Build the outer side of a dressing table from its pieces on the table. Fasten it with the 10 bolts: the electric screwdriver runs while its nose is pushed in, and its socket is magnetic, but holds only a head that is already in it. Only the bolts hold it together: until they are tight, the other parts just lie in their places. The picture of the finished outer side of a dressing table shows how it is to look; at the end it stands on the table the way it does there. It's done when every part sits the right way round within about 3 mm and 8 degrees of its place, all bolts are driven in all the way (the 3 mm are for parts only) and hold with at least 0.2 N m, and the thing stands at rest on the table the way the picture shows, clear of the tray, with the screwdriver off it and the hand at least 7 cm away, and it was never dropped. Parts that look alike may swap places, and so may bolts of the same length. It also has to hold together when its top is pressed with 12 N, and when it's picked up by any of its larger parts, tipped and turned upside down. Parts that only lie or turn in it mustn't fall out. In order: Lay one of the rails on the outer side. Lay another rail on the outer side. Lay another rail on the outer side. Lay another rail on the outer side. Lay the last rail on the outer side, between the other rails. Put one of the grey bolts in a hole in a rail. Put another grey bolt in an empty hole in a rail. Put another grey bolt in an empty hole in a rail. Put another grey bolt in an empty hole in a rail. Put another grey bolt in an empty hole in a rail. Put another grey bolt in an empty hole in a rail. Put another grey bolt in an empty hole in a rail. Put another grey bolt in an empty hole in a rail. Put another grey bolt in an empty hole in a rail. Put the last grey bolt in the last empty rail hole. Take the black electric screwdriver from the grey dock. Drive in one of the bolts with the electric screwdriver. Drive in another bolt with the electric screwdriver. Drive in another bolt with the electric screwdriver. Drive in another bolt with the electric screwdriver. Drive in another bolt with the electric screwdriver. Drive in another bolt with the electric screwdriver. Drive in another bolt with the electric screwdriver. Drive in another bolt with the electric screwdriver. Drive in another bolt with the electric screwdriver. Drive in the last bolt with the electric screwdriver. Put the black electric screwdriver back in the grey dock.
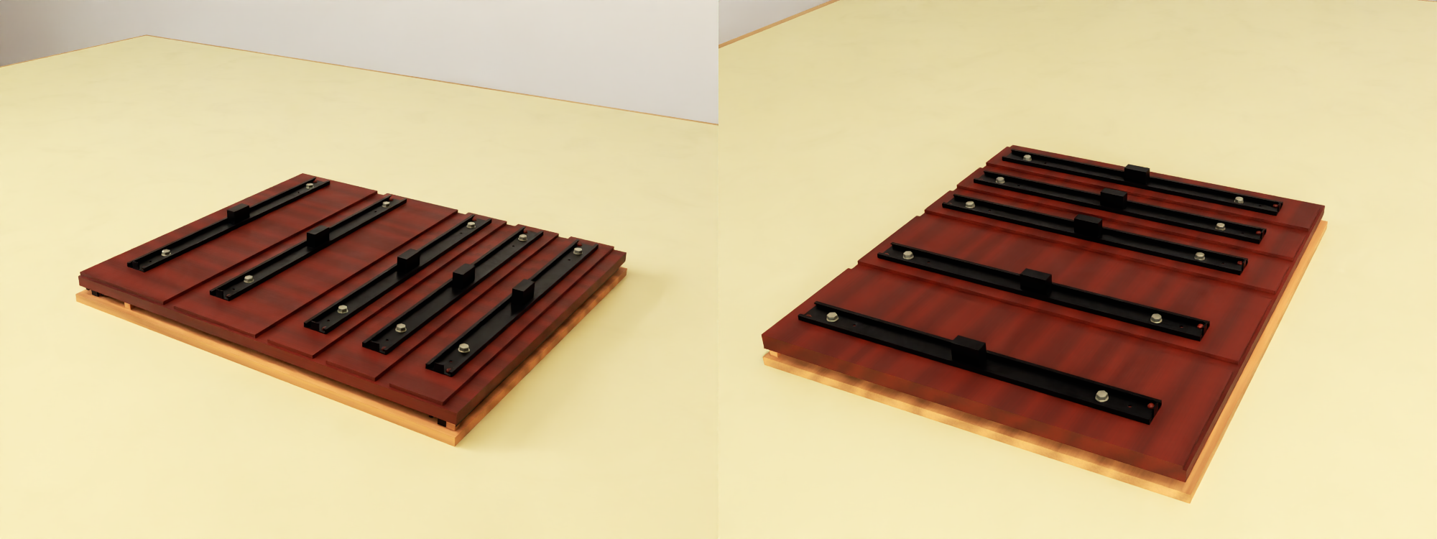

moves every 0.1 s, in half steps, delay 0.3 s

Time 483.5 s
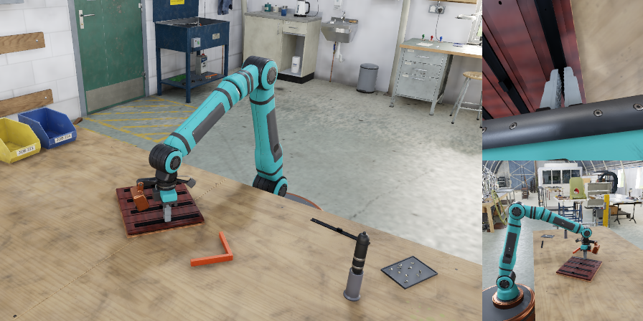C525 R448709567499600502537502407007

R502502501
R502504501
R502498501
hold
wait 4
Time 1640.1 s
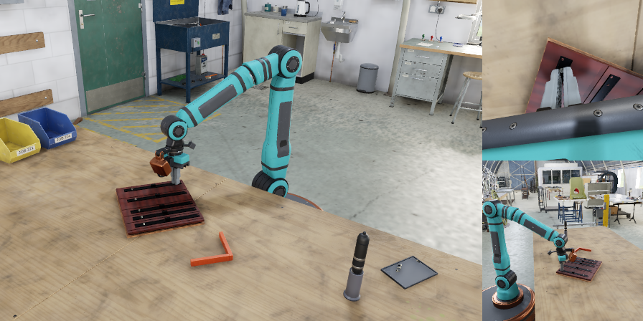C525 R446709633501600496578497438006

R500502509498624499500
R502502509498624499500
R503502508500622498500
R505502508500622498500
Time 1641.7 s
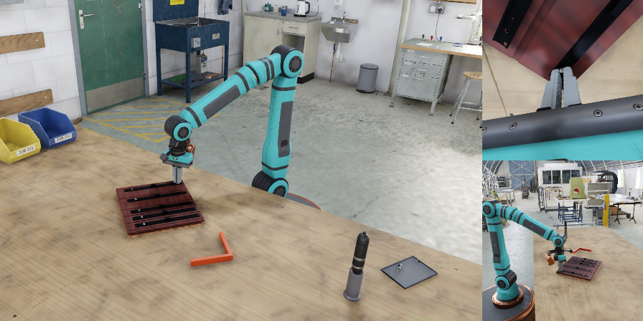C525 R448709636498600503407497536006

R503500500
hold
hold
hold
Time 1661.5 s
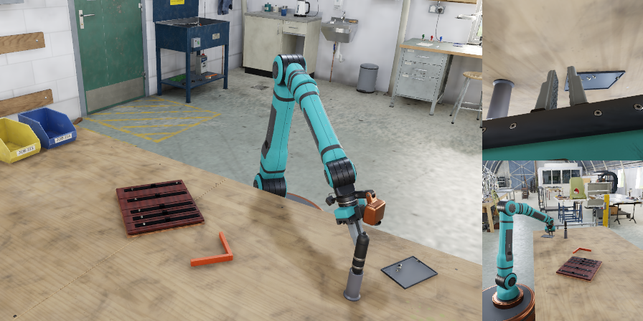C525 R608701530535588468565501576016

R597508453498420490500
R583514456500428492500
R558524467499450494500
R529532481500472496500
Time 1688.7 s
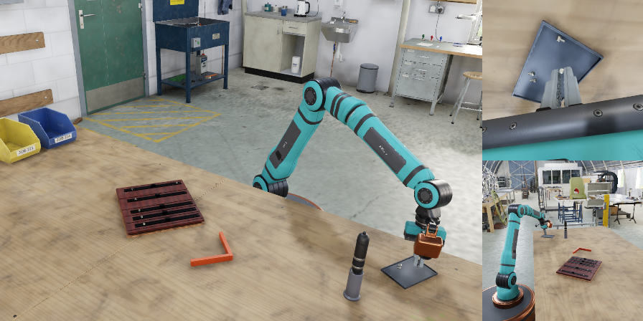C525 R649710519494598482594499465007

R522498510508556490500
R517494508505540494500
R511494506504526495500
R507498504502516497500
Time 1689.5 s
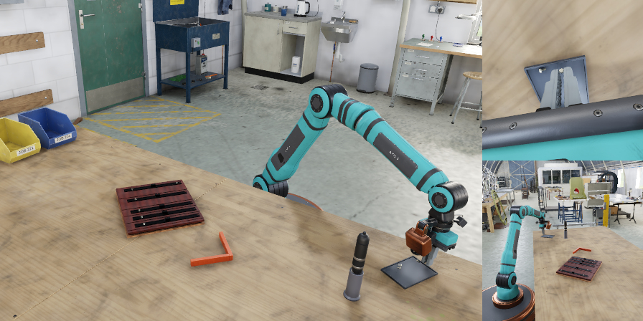C525 R657710521495600497551500414007

hold
R499496502
hold
hold
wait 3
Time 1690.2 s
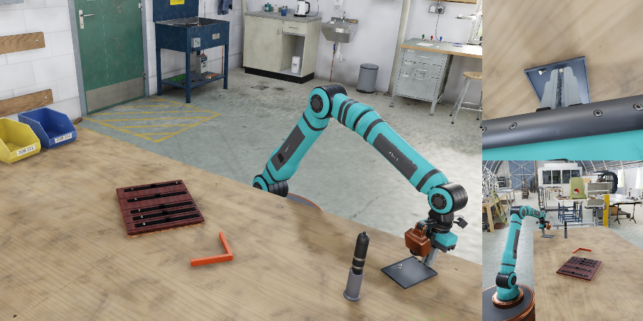C525 R657711521496600498549500413007

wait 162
R499498502499500502500
R501502503498500503500
R502508505494500506500
R502510505
R500508504
R499504502
R499504502
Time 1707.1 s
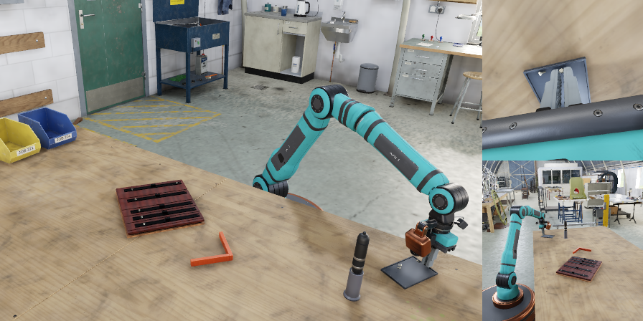C525 R657712521494600496549500413007

R501502503
hold
R501500503
R501500503500500500505
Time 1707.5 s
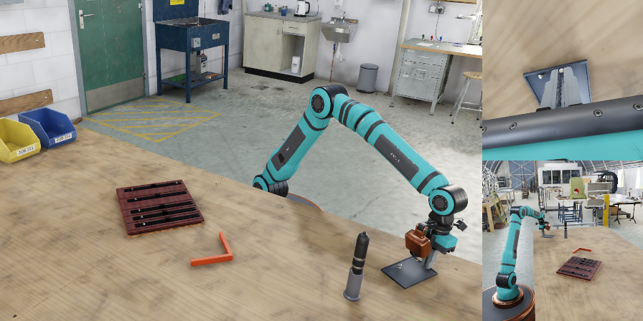C525 R657713522493600495549499413007

hold
hold
R499498502
R499498502499500502500
R499498502496500507500
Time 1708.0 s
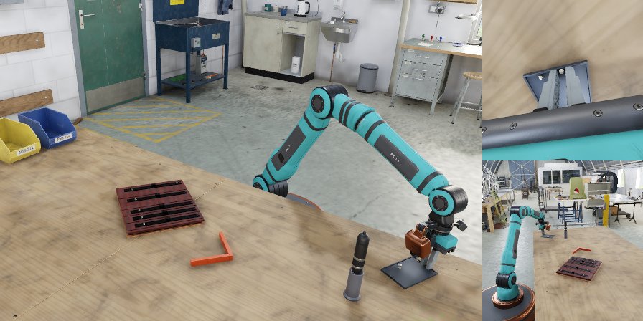C525 R657713522493600495549499413012

R502498501492500514500
R502496501487500523500
R502496501483500530500
R503496504480500535500
R502496505478502538500
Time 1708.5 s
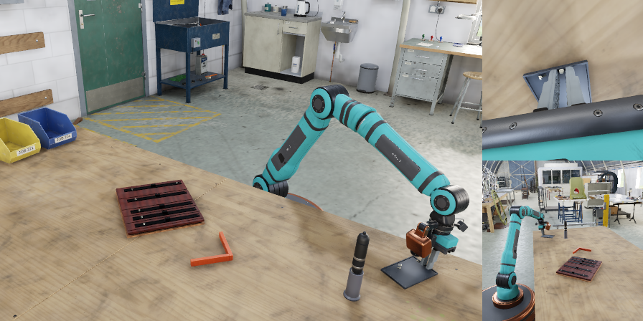C525 R657713522490599494549499413012

R502496505478502538500
R502494505477502537504
R503494504477500538500
R503492504478500536500
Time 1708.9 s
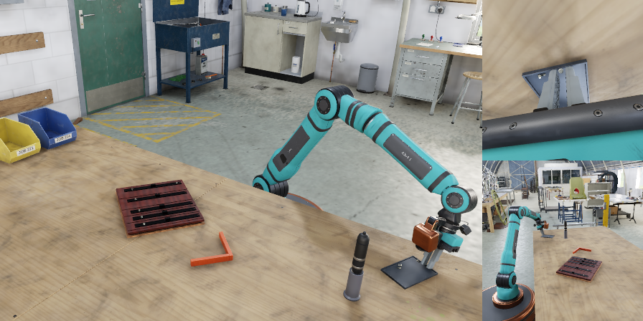C525 R657713522471594484549500413012

R503490504482500533497
R503490504484502528500
R503490504488502521500
R501494503491502516500
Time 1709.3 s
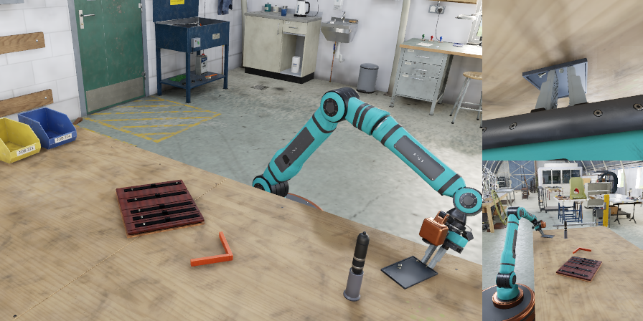C525 R657712522453584473548499413016

R500496504494500511500
R500496504
R500496504498500504500
R499494502
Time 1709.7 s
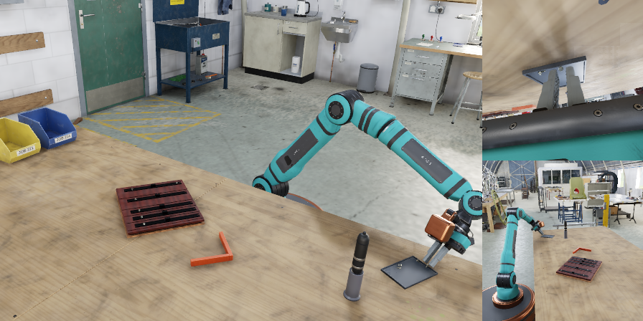C525 R658711522440572466548499412013

hold
hold
hold
hold
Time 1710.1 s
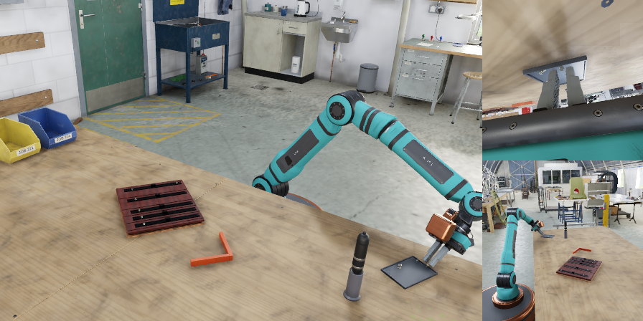C525 R658711522438570465548499412013

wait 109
R499498502
R496502503498498499503
hold
R495502502499500502497
R497500501499500502500
hold
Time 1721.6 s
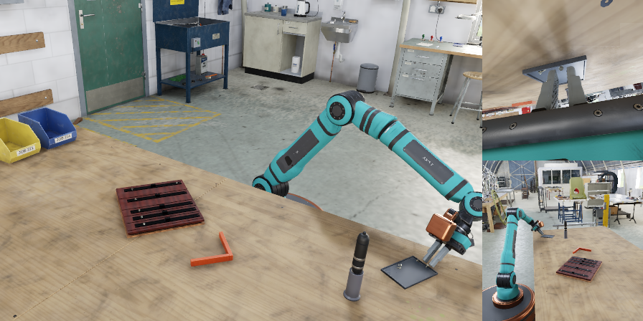C525 R658711522438570465548499412016

hold
hold
hold
R498496503500500500503
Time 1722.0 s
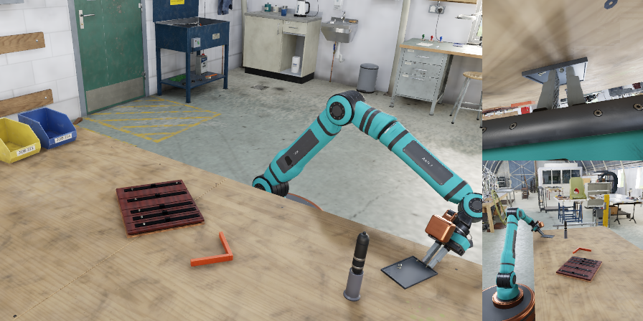C525 R657712522437569464549499413013

hold
R499496502500500500496
hold
R499496502500500500497
hold
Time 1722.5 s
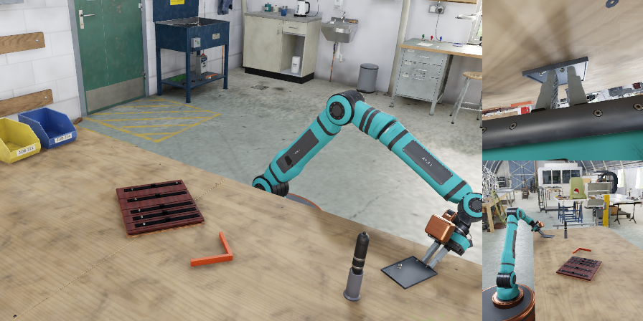C525 R657712522437569464549499413016

R501496503500500500497
hold
R501498503
R499496502498500499507
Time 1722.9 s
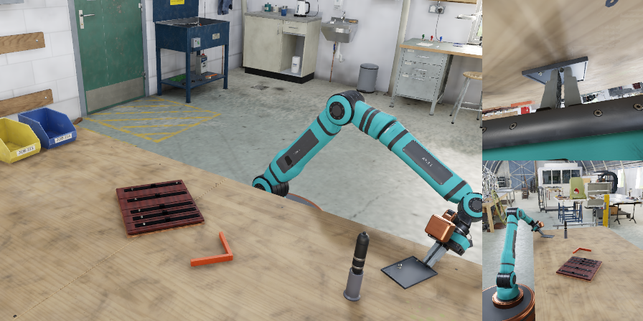C525 R657712522437569464549499413007

hold
R499496502
hold
hold
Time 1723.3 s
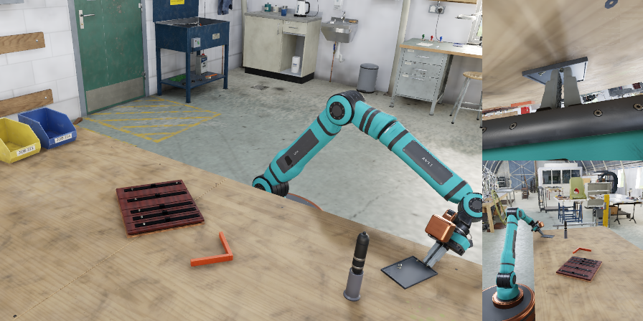C525 R657712522438569464549499413006

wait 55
R497478501
R496456500
R475434509501496498500
R451426523505492496500
R418440536507484492500
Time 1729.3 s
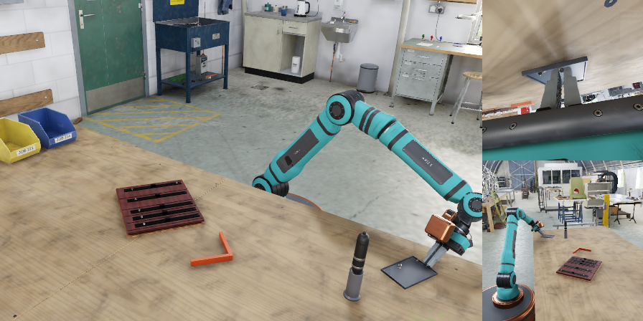C525 R657711522438569464549498413006

R395458546506480490500
R383480550506478490500
R383490555507478490500
R381496558509476491500
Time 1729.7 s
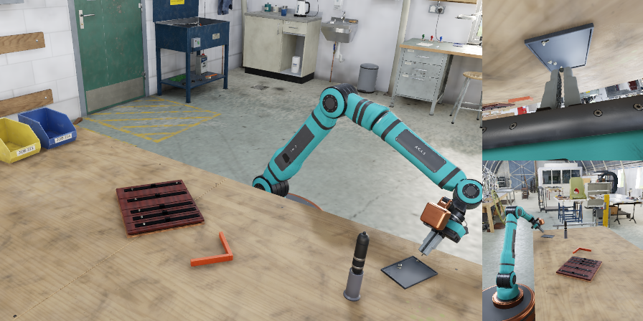C525 R653702524440571463551499414006

R381498558510476490500
R378496558510476490500
R381492558511478491500
R383492558510478493500
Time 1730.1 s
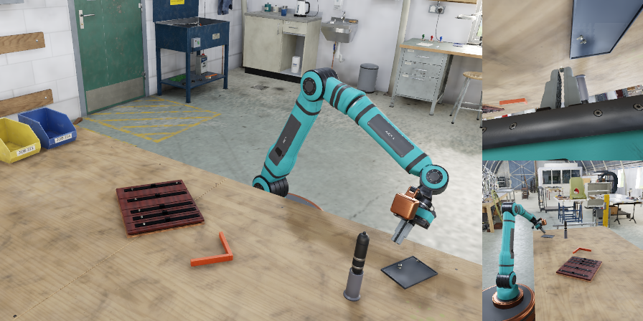C525 R631699533450576459563499422006

R385494558510476493500
R383496557510476493500
R379498555511476491500
R375500555511478491500
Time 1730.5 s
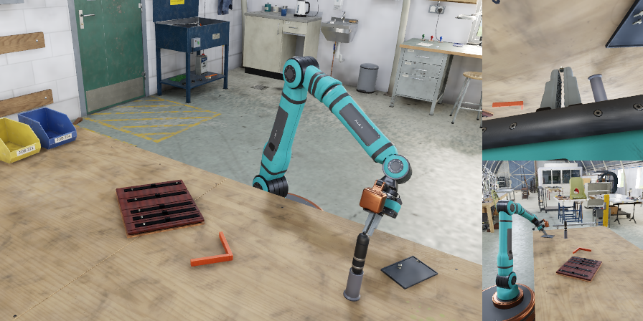C525 R613699541459581458572500431006

R373500557511478492500
R377502559511476495500
R379502557511476495500
R380500556511476496500
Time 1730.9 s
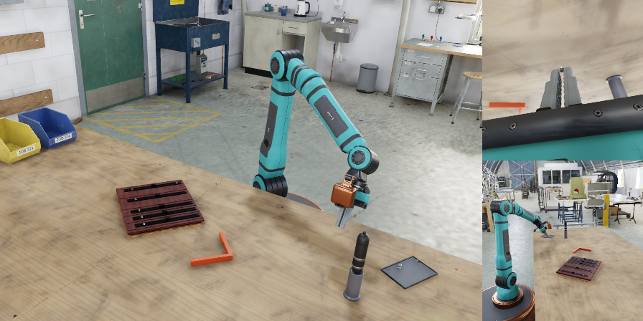C525 R590699551471586459582500443006

R376494556511478496500
R373492559512478496500
R371494559513478499500
R372500558514476498500
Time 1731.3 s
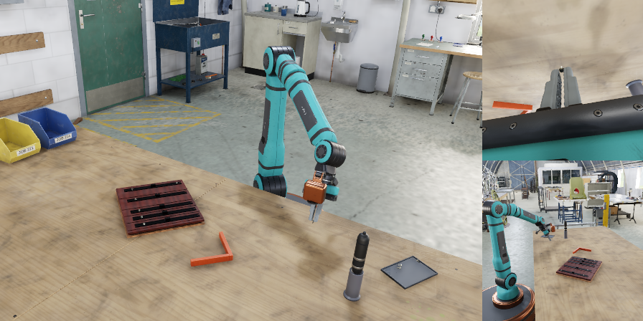C525 R570700561481590462589500455006

R376502556515476499500
R378504558514476497500
R378502561512476499500
R380500562513476501500
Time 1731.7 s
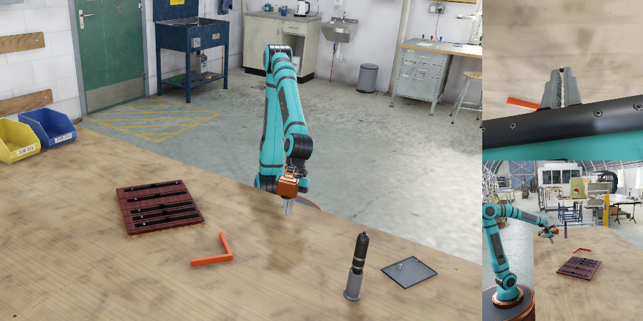C525 R548700571488594467595500468006

R380498561515476501500
R381500560514478501500
R379500560514478502500
R378500560514478502500
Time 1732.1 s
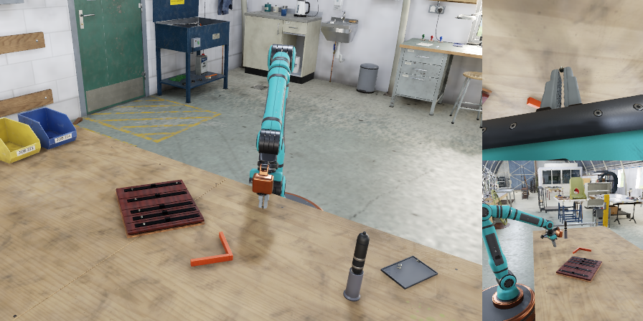C525 R528700580496596472598499482006

R374500562516476503500
R374500559516476503500
R374498559516476504500
R374496556516476504500
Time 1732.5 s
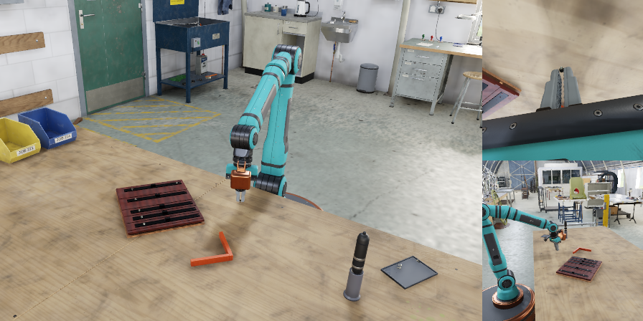C525 R511700589499598478600500494006

R374494556516476503500
R374498555516476504500
R373500557516476504500
R379504556513478506500
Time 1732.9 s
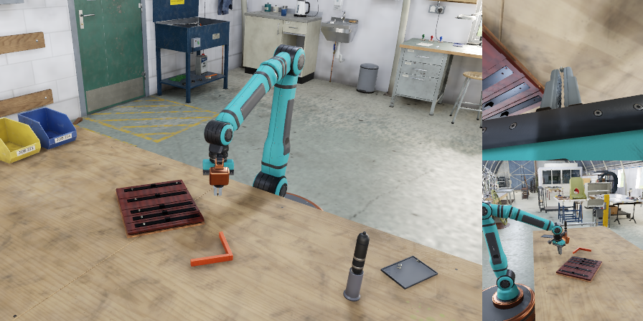C525 R487700600501599487599500510006

R391508553513480505500
R418516540509486504500
R447524525507490504500
R474524511
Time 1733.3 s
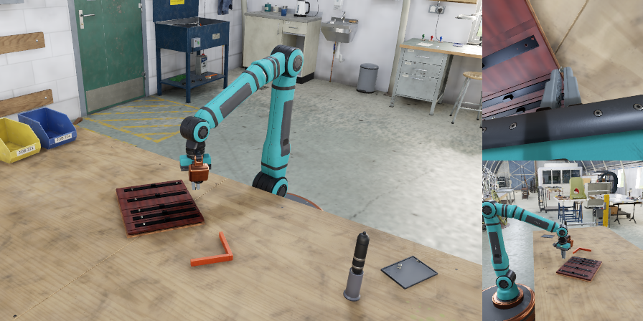C525 R466700609502600494597500524006

R489520503
R497512501
R501508503
R501504503
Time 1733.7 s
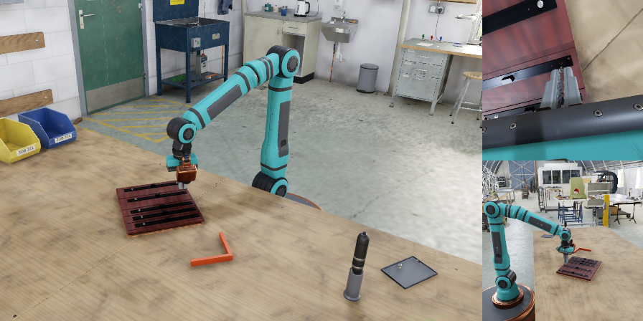C525 R455704614501600499595500531006

hold
hold
hold
R502498501
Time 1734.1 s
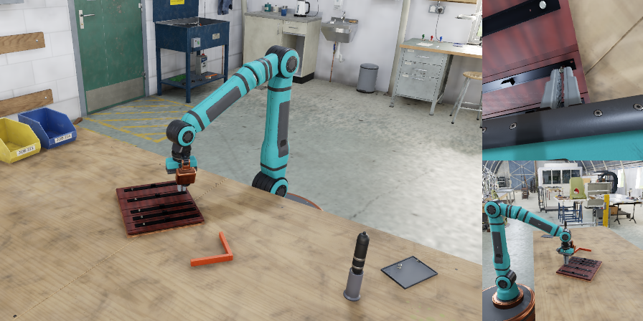C525 R454706615500600499595500531006

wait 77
R503500499501500498500
R504504499504500493500
R505506497505500491500
hold
R503502499
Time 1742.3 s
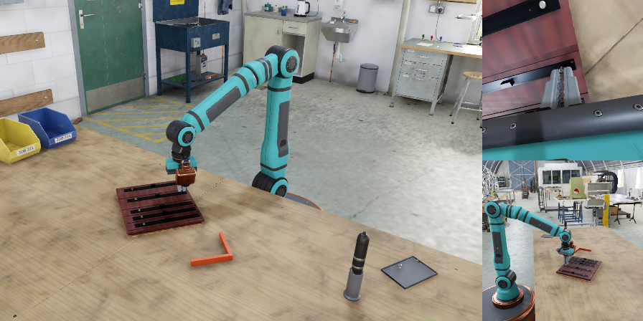C525 R455706614501600499595500531006

R502500501
hold
R502502501
hold
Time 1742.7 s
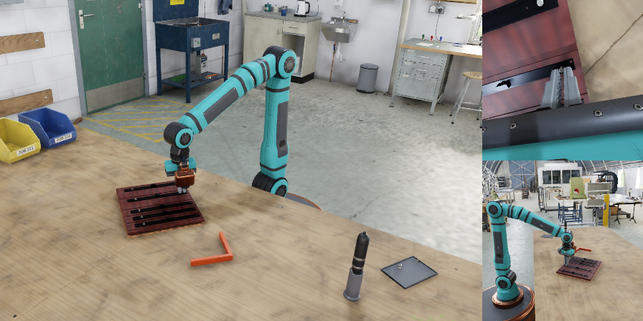C525 R455707614504600501595496531006

hold
R501498503
hold
hold
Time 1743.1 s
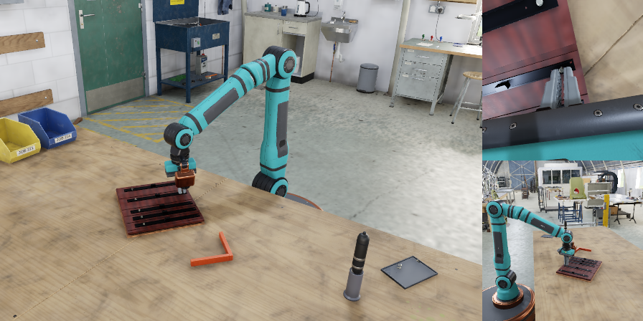C525 R455708614504600501595496531006

hold
R502498501
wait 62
R502500501
R502502501
hold
R502502501
R502502501
R502502501500490500500
R504502501499474502500
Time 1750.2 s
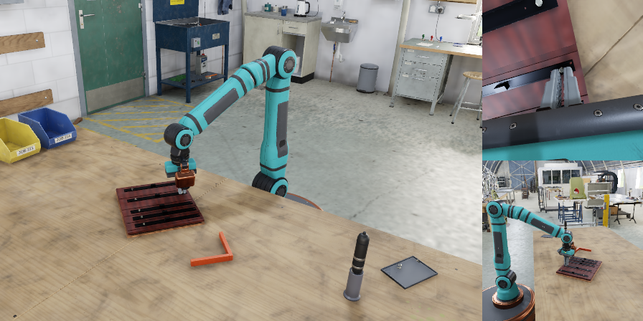C525 R455708614504600501595496531006

R506500502499446502500
R509500504499420502500
R509500504502410501500
R507500504503414499500
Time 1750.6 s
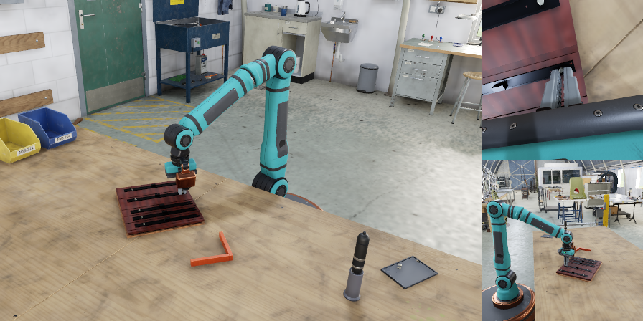C525 R455709614504600501593496536006

R506500505503424500500
R505500506501428499500
R505500506502430499500
R503500505502430499500
